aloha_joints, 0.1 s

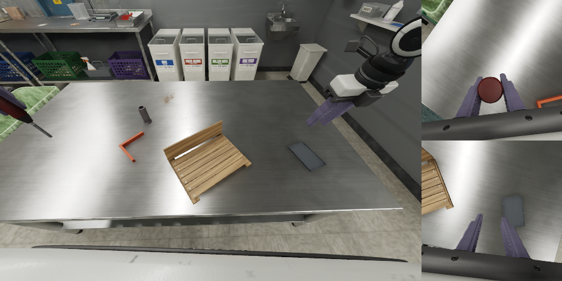R joints 93 64 -81 101 88 -90 28, 502 -343 256, 21 3 -98, 14 -99 0, 40. L joints 82 68 -58 54 64 -89 25, 516 694 275, 26 24 -94, 70 -72 1, 37. Torso joints 375. Base. Head 2 51. Camera 146 4 579, 63 2 -78, 3 -100 0
[1.432, 1.191, -1.011, 0.935, 1.114, -1.549, 0.436, 0.29, 1.625, 1.125, -1.422, 1.759, 1.532, -1.576, 0.486, 0.31, 0.375, 0.000, 0.000, 0.000, 0.030, 0.888]

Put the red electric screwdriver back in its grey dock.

[1.459, 1.098, -1.013, 0.891, 1.075, -1.552, 0.432, 0.16, 1.619, 1.209, -1.411, 1.808, 1.533, -1.582, 0.503, 0.31, 0.376, 0.000, 0.000, -0.088, 0.031, 0.888]
